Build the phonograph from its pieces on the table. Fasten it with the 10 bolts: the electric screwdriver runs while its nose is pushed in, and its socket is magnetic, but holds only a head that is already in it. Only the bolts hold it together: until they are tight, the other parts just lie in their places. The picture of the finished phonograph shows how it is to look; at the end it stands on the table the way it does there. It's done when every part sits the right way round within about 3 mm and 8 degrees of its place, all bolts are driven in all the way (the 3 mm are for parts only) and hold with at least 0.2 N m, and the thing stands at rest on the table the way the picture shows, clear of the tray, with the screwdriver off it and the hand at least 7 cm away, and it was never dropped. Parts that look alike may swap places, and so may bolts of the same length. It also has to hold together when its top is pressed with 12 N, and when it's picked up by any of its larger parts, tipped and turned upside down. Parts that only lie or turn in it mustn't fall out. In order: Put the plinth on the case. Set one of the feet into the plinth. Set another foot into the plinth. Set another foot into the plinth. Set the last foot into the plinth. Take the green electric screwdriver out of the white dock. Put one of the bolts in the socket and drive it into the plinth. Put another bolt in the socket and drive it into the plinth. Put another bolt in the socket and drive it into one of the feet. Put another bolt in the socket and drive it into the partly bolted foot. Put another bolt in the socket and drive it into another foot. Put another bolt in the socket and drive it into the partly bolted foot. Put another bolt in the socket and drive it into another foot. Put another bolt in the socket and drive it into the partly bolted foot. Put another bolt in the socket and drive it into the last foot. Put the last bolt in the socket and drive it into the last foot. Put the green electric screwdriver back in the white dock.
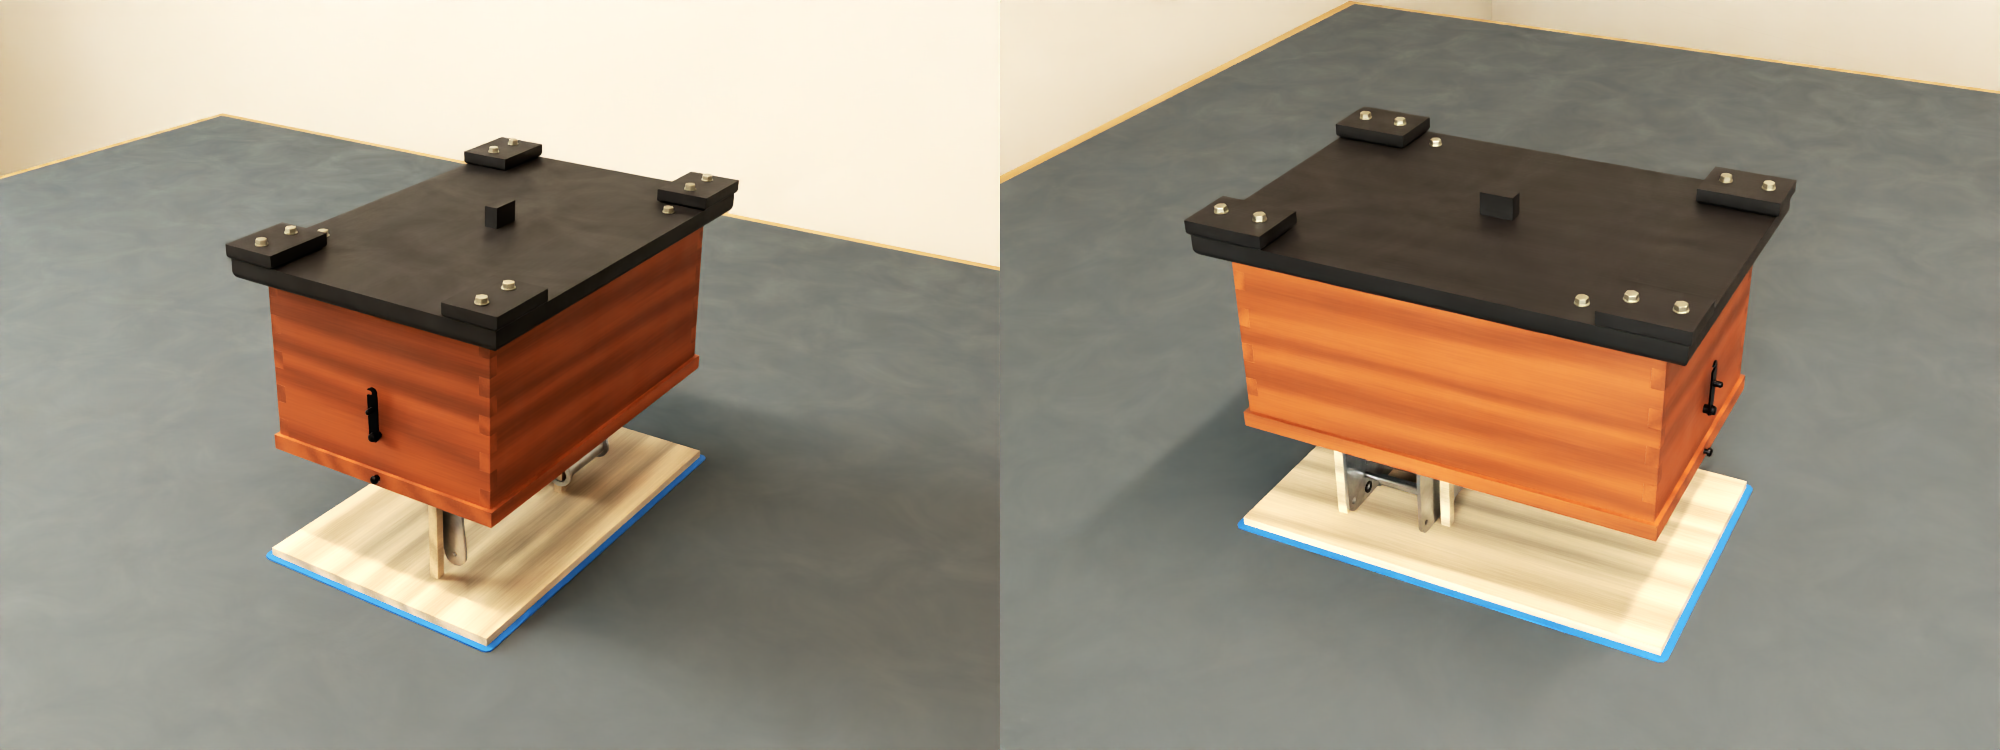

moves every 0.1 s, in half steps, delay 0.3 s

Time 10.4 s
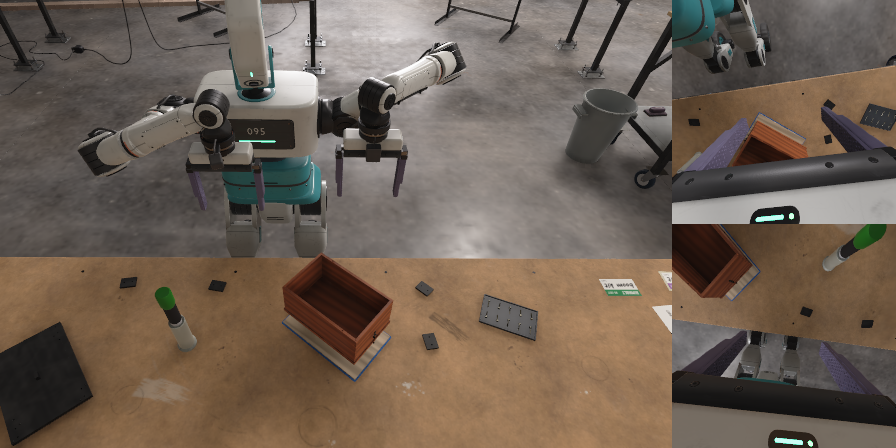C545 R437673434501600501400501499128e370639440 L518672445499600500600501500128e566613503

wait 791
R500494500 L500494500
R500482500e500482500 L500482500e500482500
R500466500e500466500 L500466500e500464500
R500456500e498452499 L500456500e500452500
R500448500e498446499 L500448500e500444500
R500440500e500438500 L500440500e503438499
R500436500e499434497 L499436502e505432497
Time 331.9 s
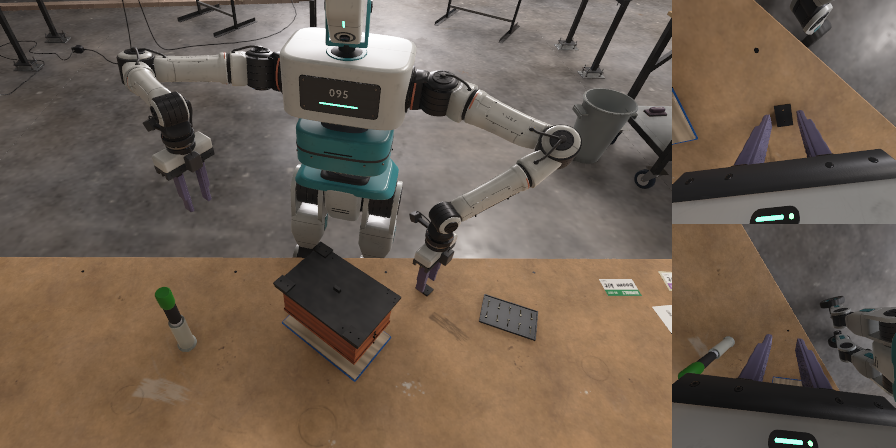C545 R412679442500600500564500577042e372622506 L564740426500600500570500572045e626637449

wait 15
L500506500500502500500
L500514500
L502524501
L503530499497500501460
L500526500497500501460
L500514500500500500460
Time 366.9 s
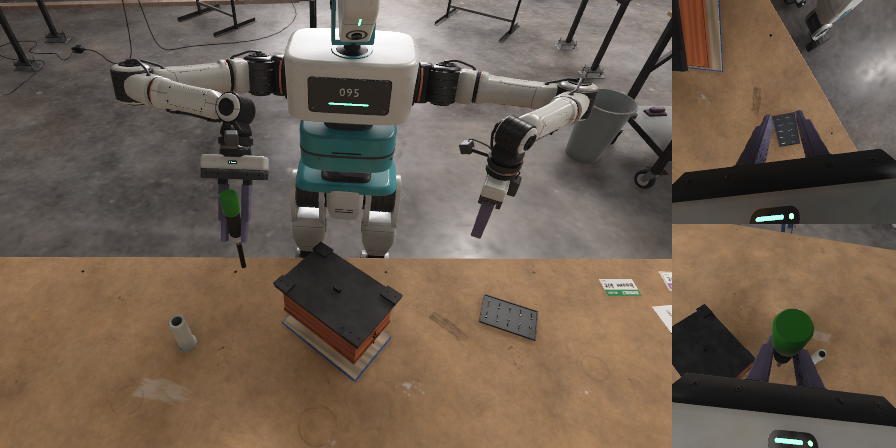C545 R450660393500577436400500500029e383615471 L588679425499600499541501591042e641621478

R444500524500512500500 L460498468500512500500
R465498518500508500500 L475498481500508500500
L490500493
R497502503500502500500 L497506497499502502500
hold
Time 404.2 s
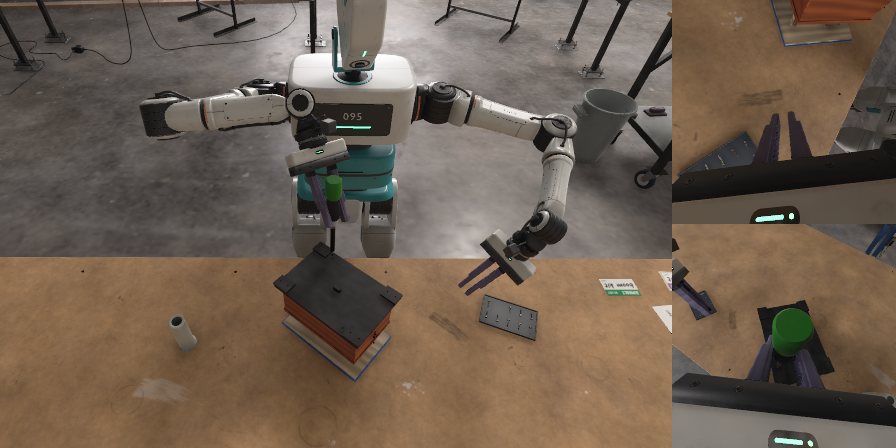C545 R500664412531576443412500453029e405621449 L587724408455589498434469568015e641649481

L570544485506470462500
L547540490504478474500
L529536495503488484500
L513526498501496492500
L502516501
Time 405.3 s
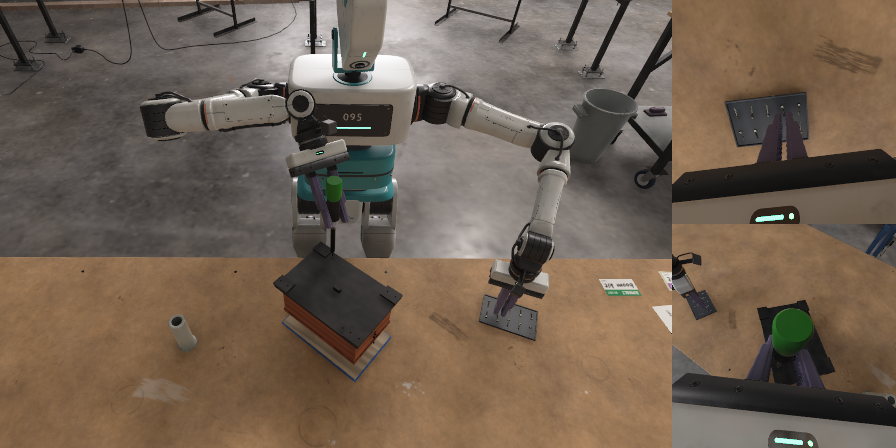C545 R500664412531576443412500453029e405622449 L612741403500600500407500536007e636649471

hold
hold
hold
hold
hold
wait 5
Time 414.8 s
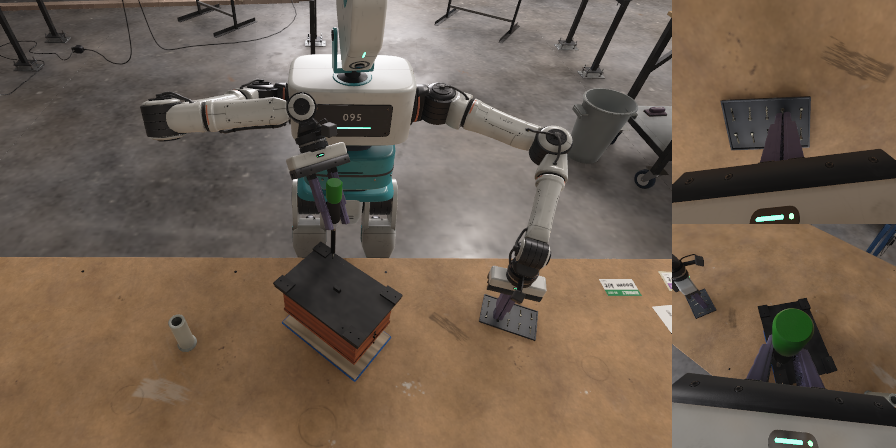C545 R501667413531576443412500453029e405622449 L613746403501600500404501529002e635651470

R500504500
R500502500
hold
hold
hold
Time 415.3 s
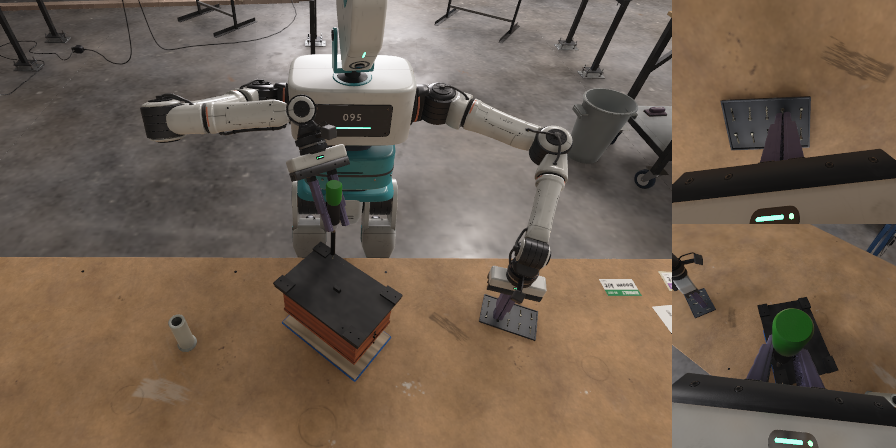C545 R500668413531576443412500453029e405623449 L613746403501600500404501529002e635651470

hold
hold
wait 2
R501500498 L497506501
R500504500 L497500501e500492500
R500506500 L493488502499502502500
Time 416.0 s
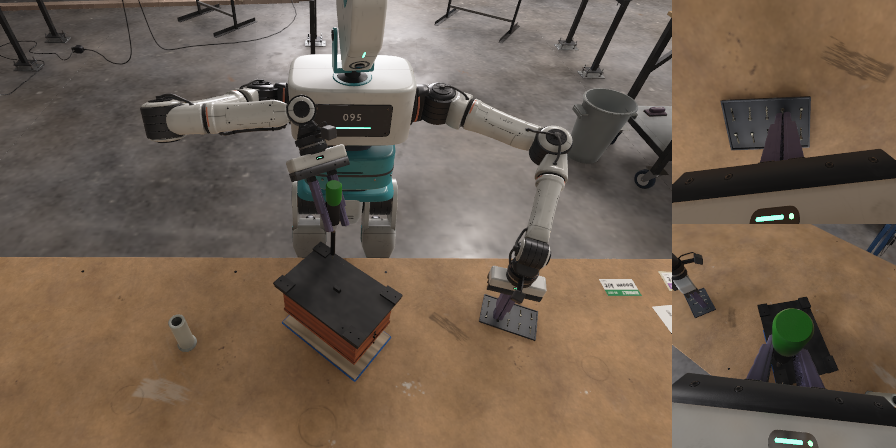C545 R500668413531576443412500453029e405623449 L613746403501600500404501529002e635651470

R500508500 L484470503498506508500
R500508500 L468456507497514516500
R500508500 L446452512495524528500
R500508500 L424450515492532537500
R500512500 L408450519492538546500
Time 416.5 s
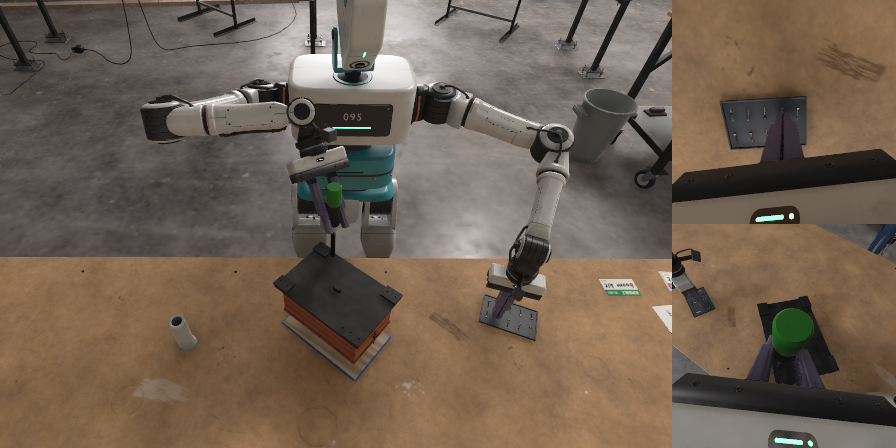C545 R500670413531576443412500453029e405623448 L611743403498600499405499531002e636649471

R500514500 L400450522488542551500
R500514500 L396450523483542553500
L396448523478540554500
L398444522475538553500
L401442521471536552500
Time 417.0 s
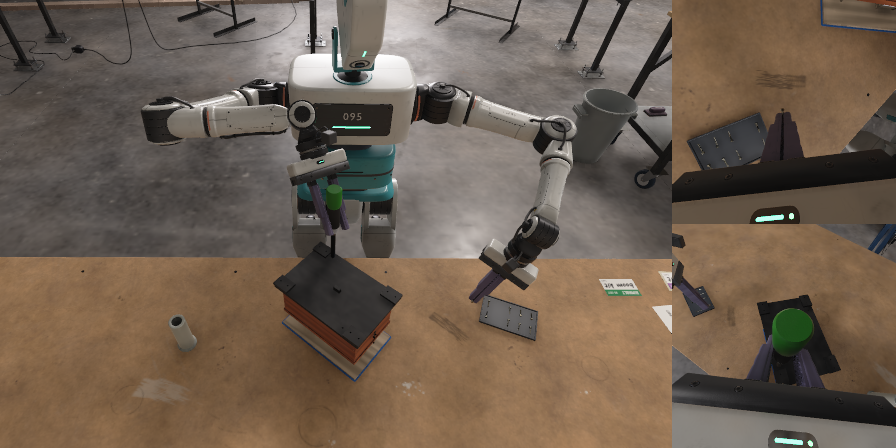C545 R501671413531576443412500453029e405624448 L590729408463593497424472559002e640649479

L400442518468532553500
R498512499 L400444518466528552500e498516499
L399442520462524553500
L403440521460520552500
L407440522461518550500
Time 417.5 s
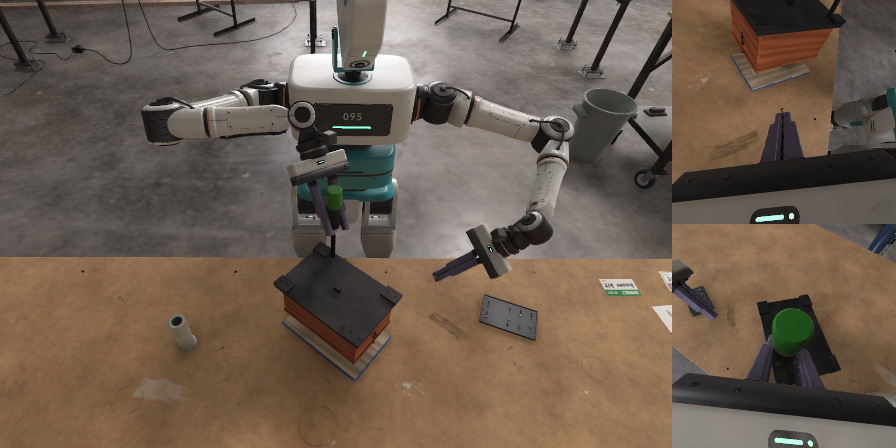C545 R501671413531576442412500453029e405624448 L562714413423564496467465588002e642653483

L415446521464514545500
R500512500 L429458517472510535500
L446474512480506523500
L466488508490504511500
L482496503496502505500
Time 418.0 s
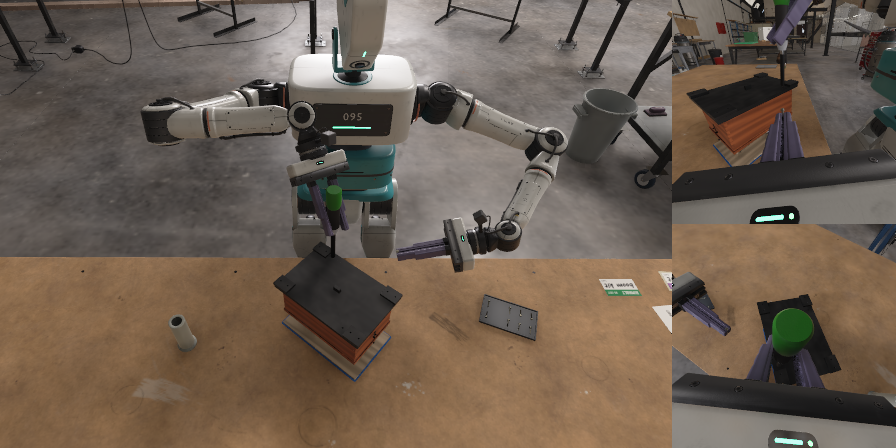C545 R500672413531576443412500453029e405624448 L536698419403522497495491599002e640661482

hold
R501512498
hold
hold
hold
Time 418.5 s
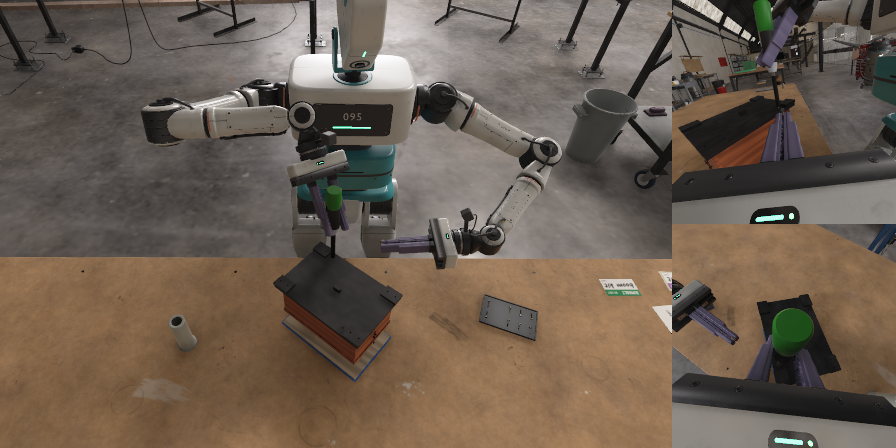C545 R500672413531576442412500453029e405624448 L527694421401510499499501600002e638666479

hold
hold
hold
hold
R500512500
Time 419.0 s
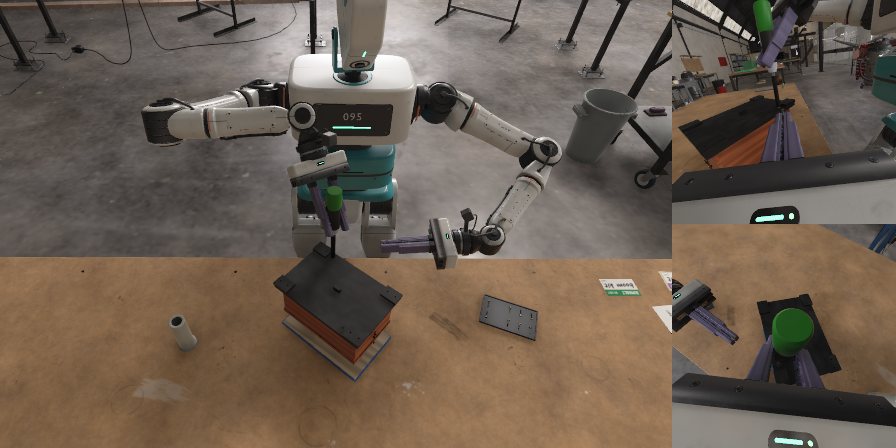C545 R501672413531576443412500453029e405625448 L527694421401511499499501600002e638666479

R498512499
R498512499
hold
hold
hold
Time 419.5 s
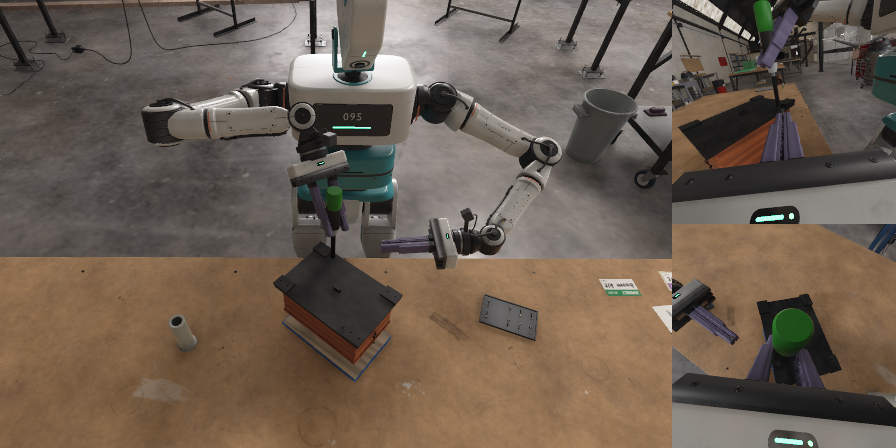C545 R501672413531576443412500453029e405625448 L527694421401511499499501600002e638666479

hold
hold
hold
R500510500
hold
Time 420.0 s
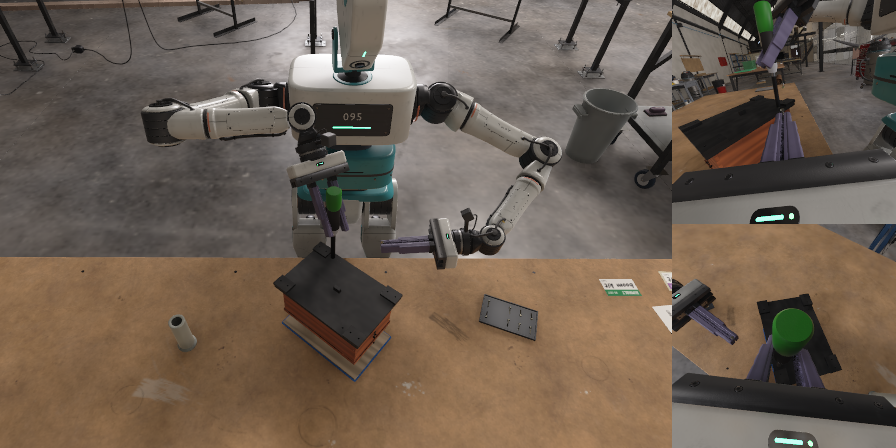C545 R500672413531576443412500453029e405625448 L527694421401511499499501600002e638666479

hold
hold
R500512500
hold
hold
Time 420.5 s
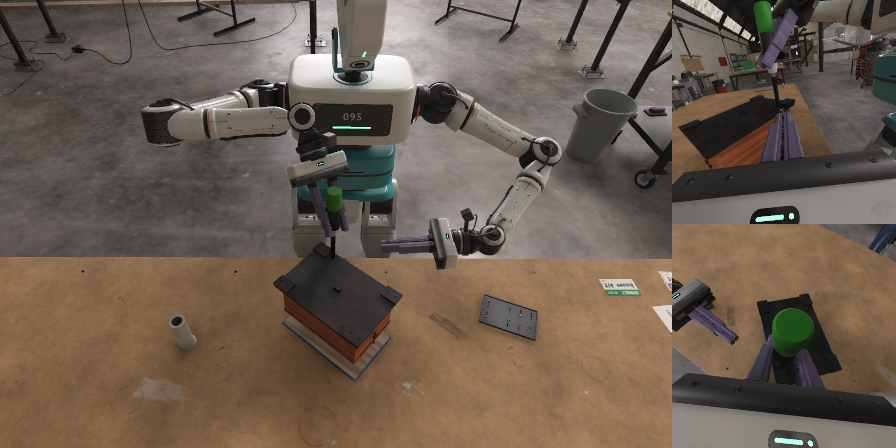C545 R501672413531576443412500453029e405625448 L527694420401511499499501600002e638666479

hold
hold
hold
hold
R500512500
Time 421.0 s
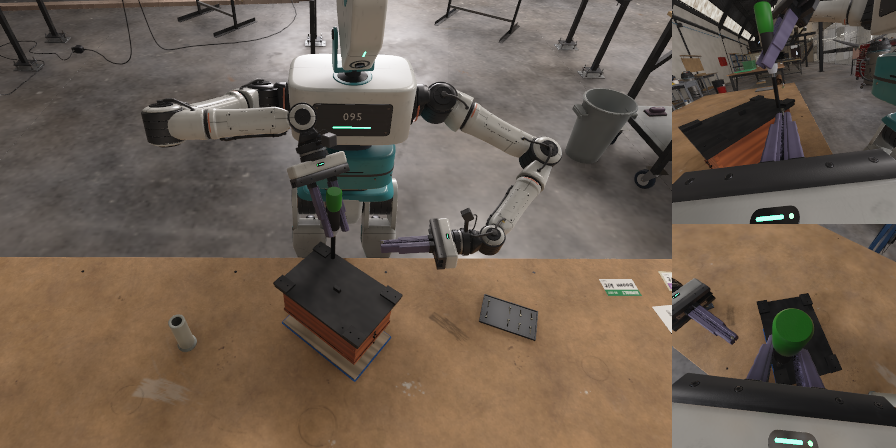C545 R501673413531576443412500453029e405625448 L527694420401511499499501600002e638666479

hold
hold
hold
R500512500
hold
